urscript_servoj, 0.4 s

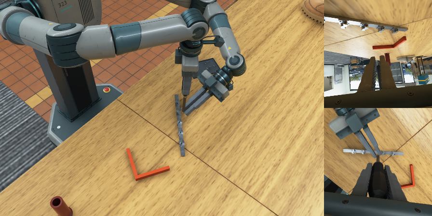R joints 109 8 -101 68 -69 90 21, 682 6 256, -1 -1 -100, 62 -79 0, 29. L joints 79 28 -91 64 -31 67 90, 686 19 112, -23 -86 -45, 97 -26 0, 11. Torso joints 619. Base. Camera 1058 -569 1020, -39 47 -79, 76 65 0
servoj([1.9069, 0.1330, -1.7637, 1.1922, -1.2102, 1.5699, 0.3588]) # right
rq_move(196) # right
servoj([1.3778, 0.4884, -1.5964, 1.1154, -0.5413, 1.1609, 1.5782]) # left
rq_move(234) # left
set_torso([0.619])
set_base([0.000, 0.000, 0.0000])

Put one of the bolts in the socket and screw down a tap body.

servoj([1.9064, 0.1341, -1.7630, 1.1898, -1.2086, 1.5718, 0.3557]) # right
rq_move(216) # right
servoj([1.3733, 0.4942, -1.6024, 1.1076, -0.5527, 1.1806, 1.5563]) # left
rq_move(228) # left
set_base([0.000, 0.000, 0.0004])
